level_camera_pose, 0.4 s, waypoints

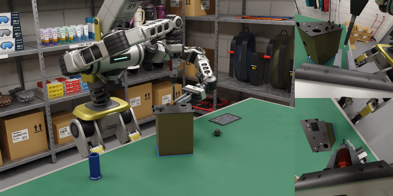R 101 346 1501, 0 100 -1, -20 1 98, 33. L 123 497 1517, -78 25 -57, -59 0 81, 13. Base. Camera 1420, -1 30 95, 100 4 0
R525587625500600499480501598033 L531624629422525443441500581013 B500500500

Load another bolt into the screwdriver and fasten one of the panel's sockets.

R520573608499600500527500596023 L552631646440564453443507582010
